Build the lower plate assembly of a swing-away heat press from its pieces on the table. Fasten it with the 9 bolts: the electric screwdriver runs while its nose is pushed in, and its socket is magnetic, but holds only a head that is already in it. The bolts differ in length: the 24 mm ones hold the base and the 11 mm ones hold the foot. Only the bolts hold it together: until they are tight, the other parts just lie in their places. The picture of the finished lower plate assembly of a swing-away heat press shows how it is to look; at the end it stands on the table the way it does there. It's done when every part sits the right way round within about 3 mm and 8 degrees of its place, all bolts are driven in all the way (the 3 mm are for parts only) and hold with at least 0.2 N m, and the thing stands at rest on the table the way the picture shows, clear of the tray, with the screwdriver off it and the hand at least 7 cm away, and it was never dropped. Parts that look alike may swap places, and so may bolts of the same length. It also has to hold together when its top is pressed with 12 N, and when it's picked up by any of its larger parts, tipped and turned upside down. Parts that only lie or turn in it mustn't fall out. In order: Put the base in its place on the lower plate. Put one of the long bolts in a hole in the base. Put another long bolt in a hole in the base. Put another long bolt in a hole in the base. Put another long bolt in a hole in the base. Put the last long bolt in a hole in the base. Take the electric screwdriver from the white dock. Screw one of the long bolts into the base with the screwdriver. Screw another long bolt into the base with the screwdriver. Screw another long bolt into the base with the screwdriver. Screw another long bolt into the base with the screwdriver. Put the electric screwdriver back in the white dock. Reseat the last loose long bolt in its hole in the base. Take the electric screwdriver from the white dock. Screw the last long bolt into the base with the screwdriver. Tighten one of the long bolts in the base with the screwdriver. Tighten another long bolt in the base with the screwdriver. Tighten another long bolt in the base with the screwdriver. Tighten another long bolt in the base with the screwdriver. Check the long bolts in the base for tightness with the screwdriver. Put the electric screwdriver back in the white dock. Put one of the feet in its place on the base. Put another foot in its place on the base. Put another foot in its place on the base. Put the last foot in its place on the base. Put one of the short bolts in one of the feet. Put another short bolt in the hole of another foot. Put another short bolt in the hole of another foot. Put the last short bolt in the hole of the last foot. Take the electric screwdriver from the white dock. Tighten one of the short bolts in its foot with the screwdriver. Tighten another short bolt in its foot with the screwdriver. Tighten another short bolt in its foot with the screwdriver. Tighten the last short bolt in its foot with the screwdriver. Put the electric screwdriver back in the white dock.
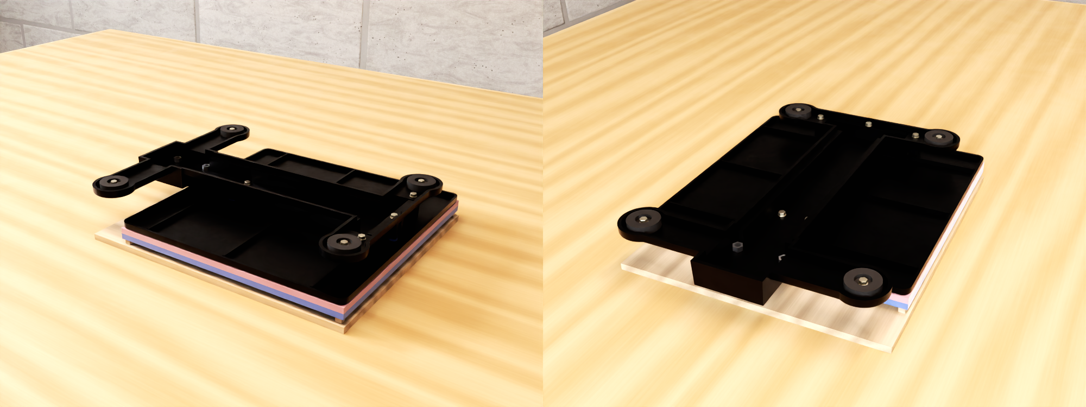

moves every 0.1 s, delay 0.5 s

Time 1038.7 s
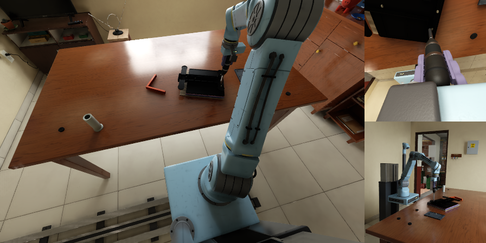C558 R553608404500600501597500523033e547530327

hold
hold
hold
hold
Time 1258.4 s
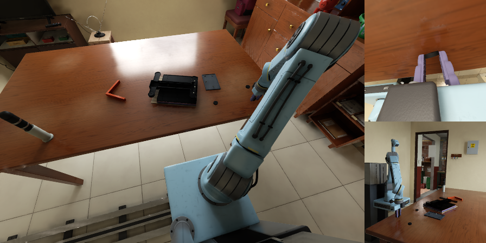C558 R602652383497599515597500523026e582540324

R501504500511500503500
R501507500505500502500
R499507501
R500504500501499500500
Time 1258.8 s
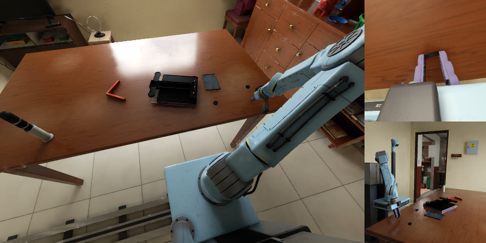C558 R602651383490589544597500523026e599543308

R500502500
hold
hold
R500501500
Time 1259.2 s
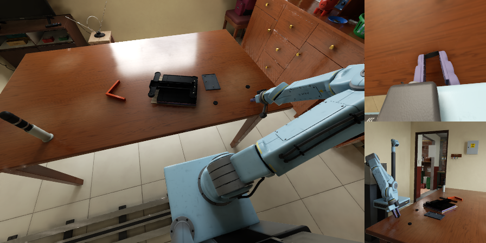C558 R602653383487582555597501522026e608549302

hold
hold
hold
hold
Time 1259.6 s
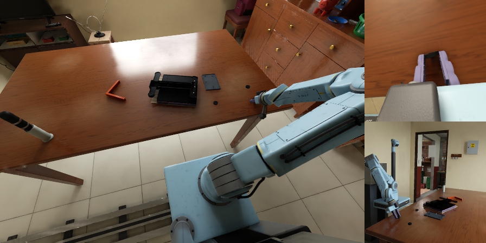C558 R602654383487582556597500523026e609550301

hold
hold
hold
hold
hold
hold
R500501500
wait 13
R500500500500500500514
R500500500500500500510
hold
hold
hold
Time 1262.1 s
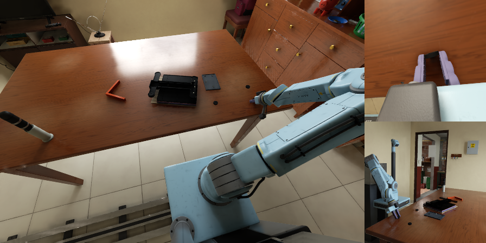C558 R602654383487582556597500523026e609550301

hold
hold
hold
hold
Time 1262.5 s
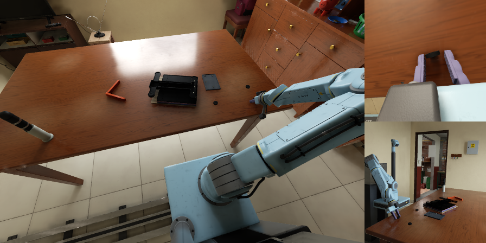C558 R602654383487582556597500523036e609550301

hold
R500501500499500500500
R499501501494500499500
R498501502488499497500
R498500503484498496500
R499500503481498495500e455486540
R499500503479498494500e458492538
R499499503476498493500e462499538
R500499502471498491500
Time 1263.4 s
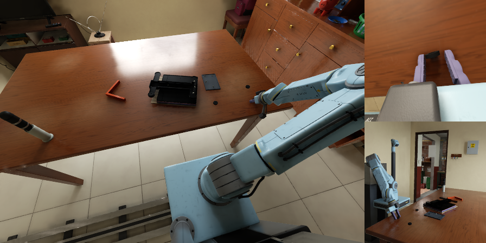C558 R602655383488587548597501524036e603546308

R499499502468498490500e464513544
R499499502468499490500
R501500500468499490500
R501501500468499490500
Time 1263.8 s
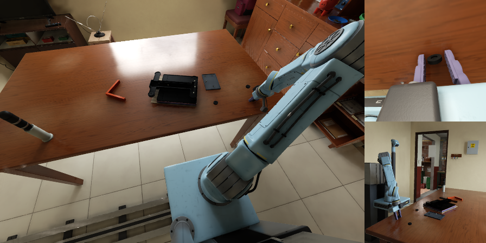C557 R601654385495599514596501527036e586543324

R501501499467500490500
R501501499468500490500
R500500500474500492500
R500500500481500494500
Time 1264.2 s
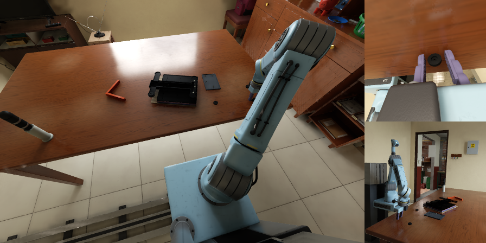C558 R601654385509594468596501528036e573550342

R500500499489500497500
R500501500495499498500
R501500500498499499500
R500500500499500500500
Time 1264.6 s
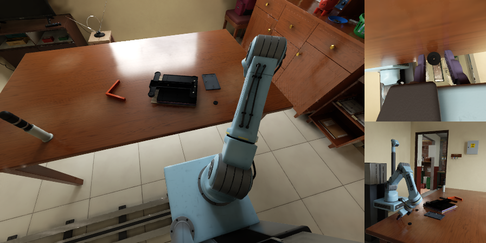C558 R601654385518575436596500528036e564567357

hold
hold
hold
hold
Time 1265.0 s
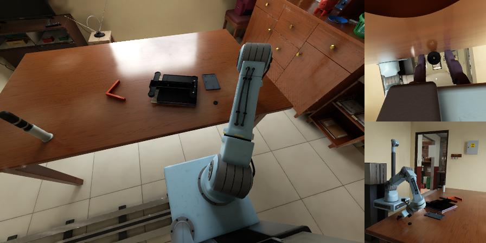C558 R602654385521567429596500528036e562572361

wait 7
R501500500500497500500
R502501499500494500500
R501501499500494500500
R501500499
hold
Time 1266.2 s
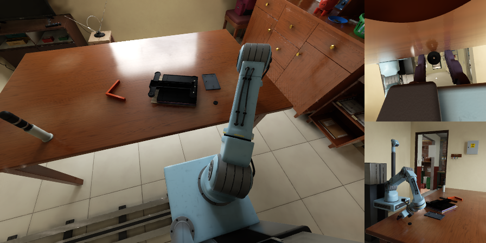C558 R601654385521567429596500528036e562572361

hold
hold
hold
hold
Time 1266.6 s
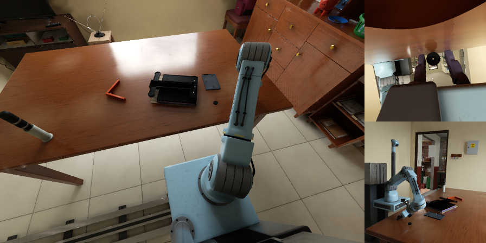C558 R602654384526567430594500535036e561571360

hold
hold
hold
hold
hold
hold
R500500500500500499464
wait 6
